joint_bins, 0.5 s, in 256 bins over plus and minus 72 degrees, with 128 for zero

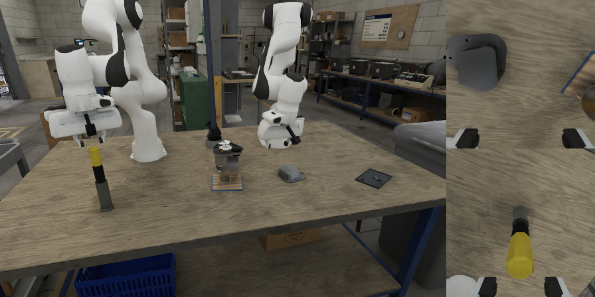R joints 19 -16 -36 144 -13 50 -28, 479 -490 1023, 0 0 -100, 34 -94 0, 46. L joints 12 -6 12 154 17 36 22, 414 192 920, -12 -11 -99, 21 -98 8, 80. Camera 1310 -239 1325, -89 20 -40, 22 98 -1

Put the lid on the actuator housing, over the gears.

128 128 128 128 128 128 128 145 121 149 120 137 98 91 122 255
